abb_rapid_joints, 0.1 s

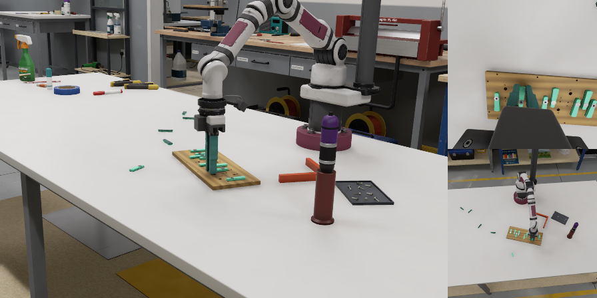R joints -4 55 76 -14 57 8, 494 40 791, 0 1 -100, -33 -94 -1, 13. Camera 1346 1030 1213, -64 -71 -27, -75 66 2
MoveAbsJ [-4.3,55.5,75.6,-14.2,57.0,8.1], vmax, fine, tool0;
g_MoveTo 12.8;

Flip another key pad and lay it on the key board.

MoveAbsJ [-4.3,55.7,75.5,-14.1,56.7,8.2], vmax, fine, tool0;
g_MoveTo 9.1;
